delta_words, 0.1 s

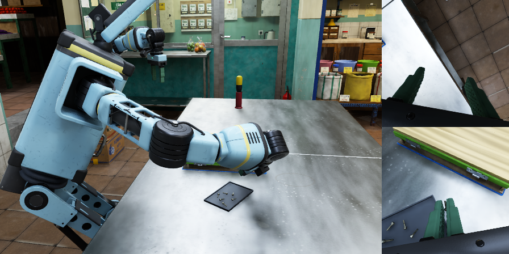R 165 502 945, -28 72 64, 84 -14 52, 6. L -172 295 1551, 0 100 0, -59 -1 81, 66. Base. Camera 563, -1 34 94, 100 3 0

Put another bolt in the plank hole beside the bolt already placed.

R right 14 up 21 away 40 tipnear 1 ccw 4 tipright 12 close 6 L right 0
